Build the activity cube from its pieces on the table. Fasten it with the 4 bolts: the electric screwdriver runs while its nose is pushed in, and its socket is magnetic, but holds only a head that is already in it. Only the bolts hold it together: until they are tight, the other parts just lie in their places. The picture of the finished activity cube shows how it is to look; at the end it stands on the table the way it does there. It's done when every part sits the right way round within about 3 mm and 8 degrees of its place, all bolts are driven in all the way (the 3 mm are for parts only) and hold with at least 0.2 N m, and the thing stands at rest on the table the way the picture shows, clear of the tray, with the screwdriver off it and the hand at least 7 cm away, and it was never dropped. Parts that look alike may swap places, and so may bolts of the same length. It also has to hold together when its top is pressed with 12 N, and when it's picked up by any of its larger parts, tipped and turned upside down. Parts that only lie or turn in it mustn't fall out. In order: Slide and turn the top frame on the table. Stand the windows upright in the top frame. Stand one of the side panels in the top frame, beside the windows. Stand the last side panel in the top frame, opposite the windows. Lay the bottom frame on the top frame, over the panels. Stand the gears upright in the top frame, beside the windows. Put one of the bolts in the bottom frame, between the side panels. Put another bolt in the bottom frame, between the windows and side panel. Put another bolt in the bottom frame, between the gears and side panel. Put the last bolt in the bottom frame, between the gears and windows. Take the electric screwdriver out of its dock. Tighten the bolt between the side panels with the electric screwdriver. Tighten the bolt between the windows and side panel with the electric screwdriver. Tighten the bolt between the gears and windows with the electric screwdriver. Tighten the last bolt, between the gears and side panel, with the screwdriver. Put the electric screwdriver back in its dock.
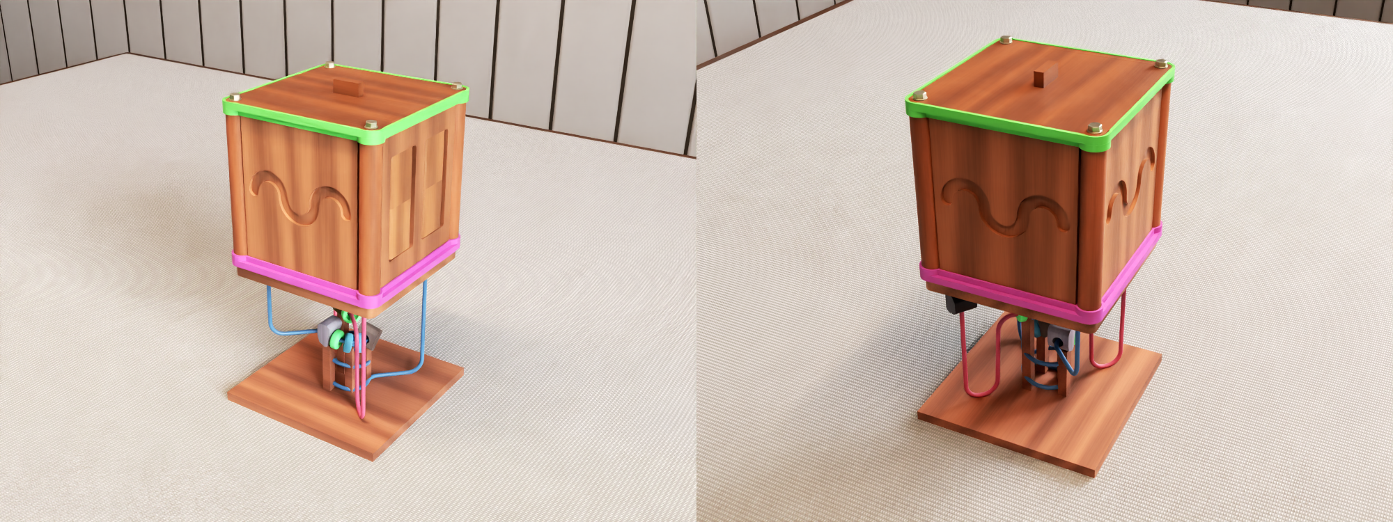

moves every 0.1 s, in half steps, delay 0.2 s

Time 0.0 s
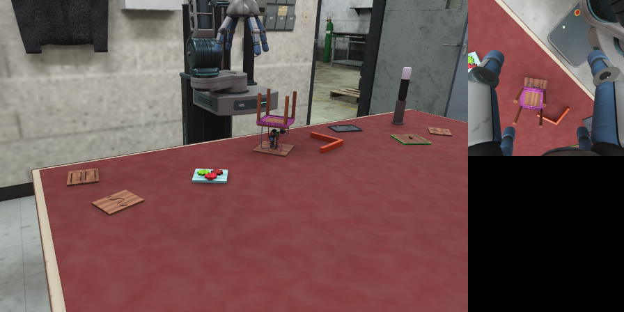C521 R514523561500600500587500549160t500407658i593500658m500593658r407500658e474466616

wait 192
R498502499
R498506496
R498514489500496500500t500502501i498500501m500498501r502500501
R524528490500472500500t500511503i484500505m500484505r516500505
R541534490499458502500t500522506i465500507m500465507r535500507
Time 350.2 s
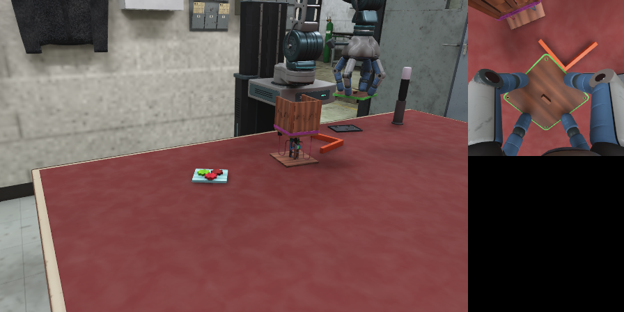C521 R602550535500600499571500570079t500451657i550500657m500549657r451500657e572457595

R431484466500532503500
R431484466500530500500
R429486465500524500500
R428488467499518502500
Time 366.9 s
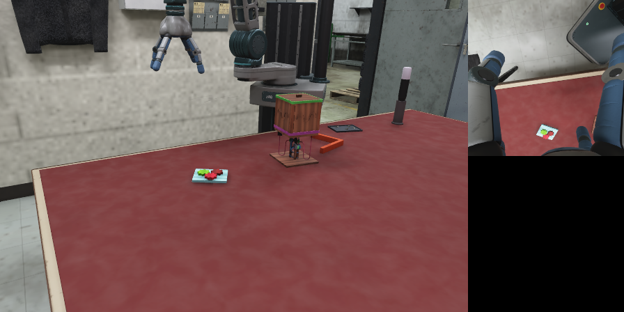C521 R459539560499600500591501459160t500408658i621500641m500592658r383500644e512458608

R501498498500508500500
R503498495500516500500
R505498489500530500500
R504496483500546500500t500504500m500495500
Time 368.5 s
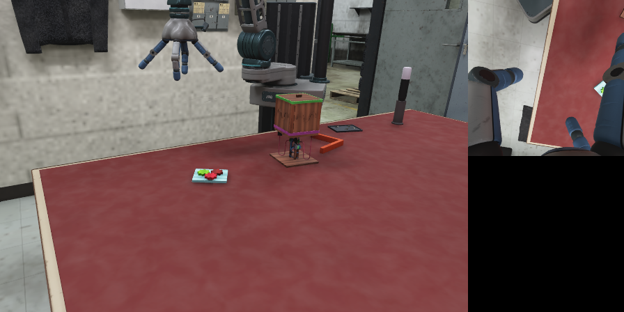C521 R466541540499600501487501401099t500442658i624500638m500560658r376500638e514460591

R518520447499562502500t500505500m500495500
R518520447499562502500t500502500
R517522448498562499500t500507498i499500501m500492498r502500502
R518524447498562499500t500512497i496500504m500483496r506500505
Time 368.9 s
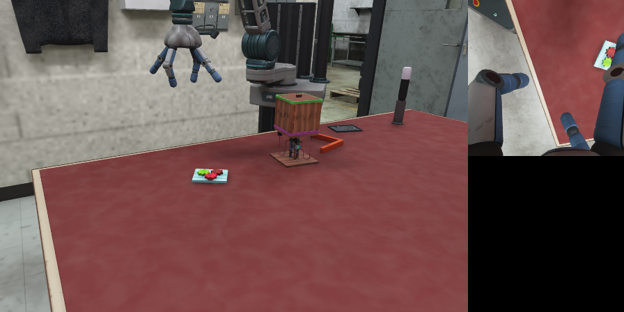C521 R469545529499600501443500418077t500452658i624500638m500548658r376500638e515463582

R521524446499562502500t500499500i500500499m500499500r500500499
R521524446499562502500r498500498
R518526447499562502500
R517530448497564500500
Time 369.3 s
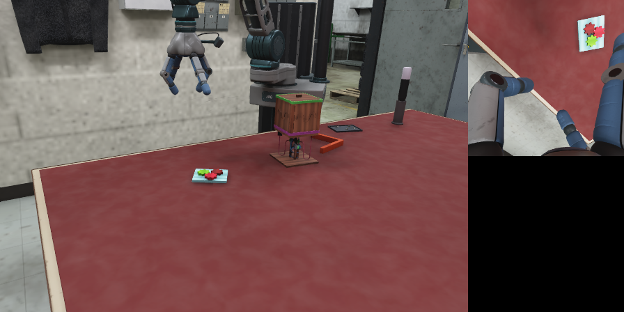C521 R473550518500600501412500452058t500461656i622500640m500538656r380500641e516467573

R520532448497564500500
R520530451500562500500
R519532452500562500500
R515534452497562500500
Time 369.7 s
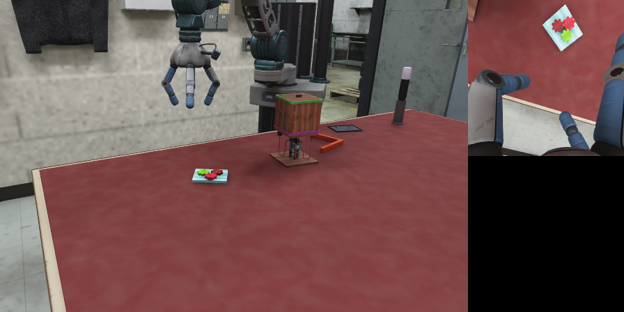C521 R477556506499600500400499498072t500454657i624500638m500545657r376500638e517473564

R513534453497562500500
R515536454499562502500
R514538456499562502500
R516538457498562499500
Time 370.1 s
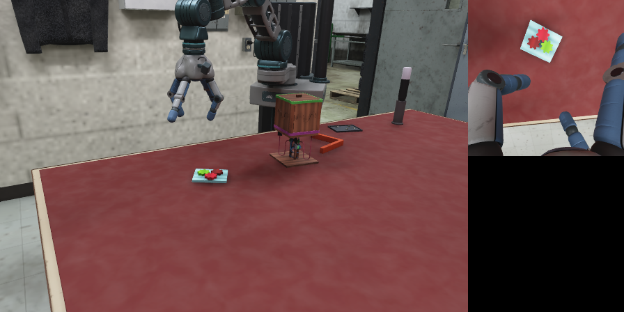C521 R480562497500600500407500538072t500454657i624500638m500545657r376500638e517481555

R512538462498564499500
R511538466499564502500
R512538469499562502500
R508538471499562502500
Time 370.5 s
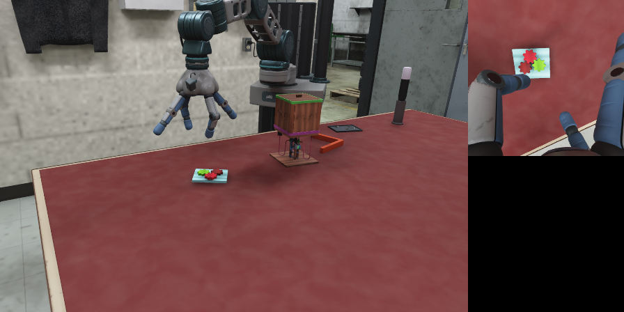C521 R483572487500600500440500580072t500454657i624500638m500545657r376500638e517490548

R504536476498558499500
R505534479498552499500
R503526485499540502500
R504516491499526502500
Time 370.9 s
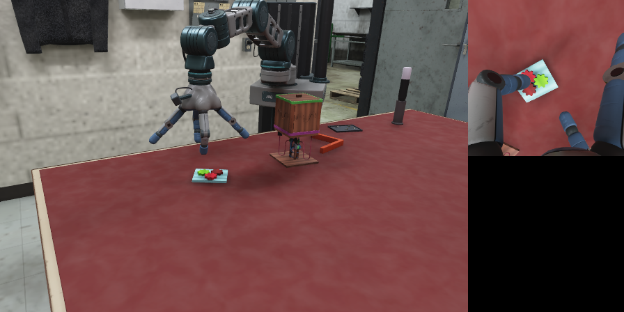C521 R485579481500600500477500597072t500454657i624500638m500545657r376500638e518499543

R503506495
R498502499500504500500
hold
hold
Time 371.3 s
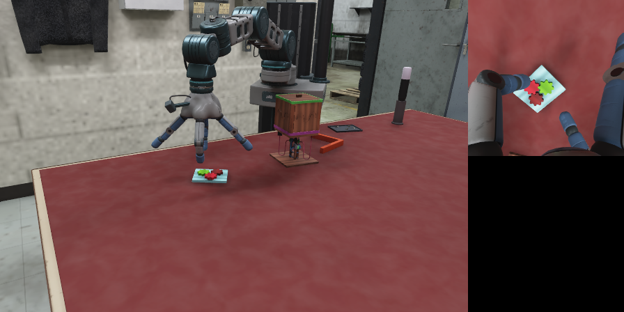C521 R486584478500600500503500600072t500454657i624500638m500545657r376500638e518503541

hold
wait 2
R502506501
R502516501
R502530501
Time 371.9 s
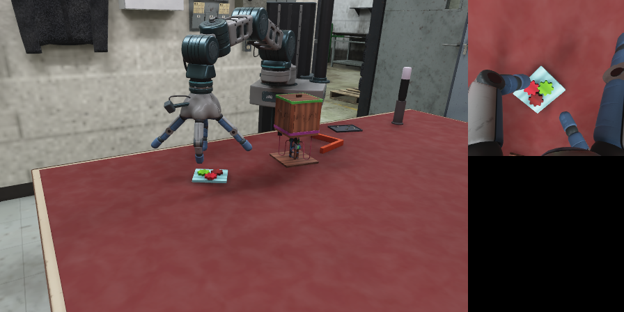C521 R486584478500600500503500600072t500454657i624500638m500545657r376500638e518504541

R502540501498502499500
R503544502
R500542503
R502534501
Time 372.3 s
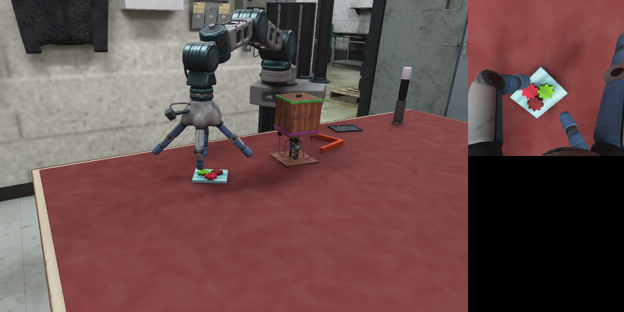C521 R486589479500600500504500600072t500454657i624500638m500545657r376500638e518506541

R500524500
R500514500
R500508500
hold
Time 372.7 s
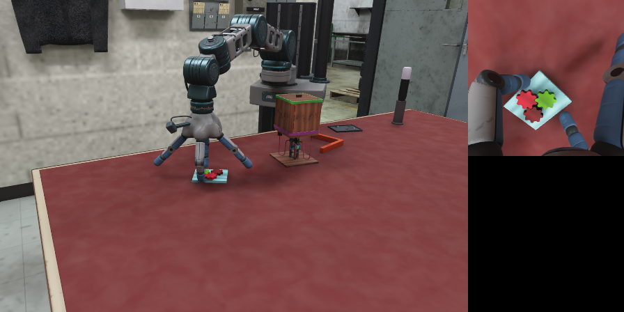C521 R487597479500600500504500600072t500454657i624500638m500545657r376500638e518509540

hold
hold
hold
Rt500502500m500498500
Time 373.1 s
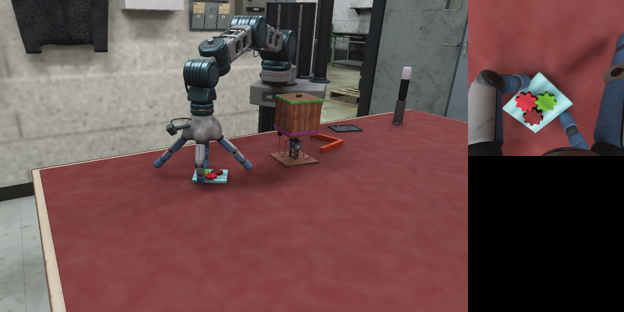C521 R487598479500600499504501600072t500454657i624500638m500546657r376500638e517510540

Rt500512500m500488500
Rt500506500m500491500
Rt500503499i499500501m500493498r502500502
Ri497500502r505500504
Rt500505499i497500503m500489497r506500505
Ri496500503r505500504
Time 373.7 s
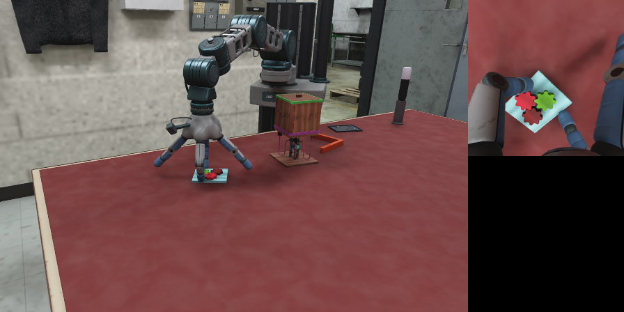C521 R487598479500600499504501600062t500461657i624500638m500542658r376500638e517509540

Ri495500504r503500503
Rt500505499m500493499r503500502
Ri496500503m500492498r503500502
Rt500506498i496500503m500490497r503500502
